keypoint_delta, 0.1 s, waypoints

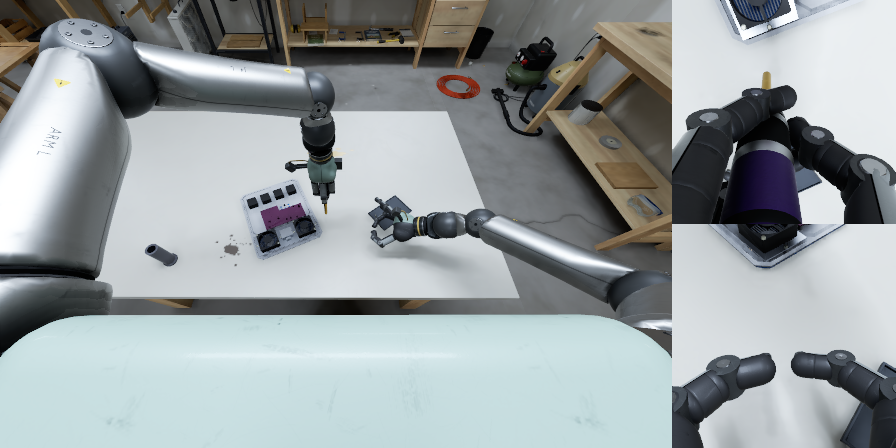R 121 666 361, -80 55 24, 24 -8 97, 9, tips 0 -14 129, 23 103 129, 0 12 131, -23 103 129. L -35 550 436, 2 100 6, -1 -6 100, 24, tips 0 9 144, 23 -1 147, 0 -33 146, -23 10 140. Base. Head 0 60. Camera 751, 0 87 50, 100 0 0

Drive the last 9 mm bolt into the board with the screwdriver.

R500471508542551469534549479t500500500i500499501m500500499r500501500 L458512517499501487500499515t500483491i500502499m500527491r500500501 B500499500 E500499
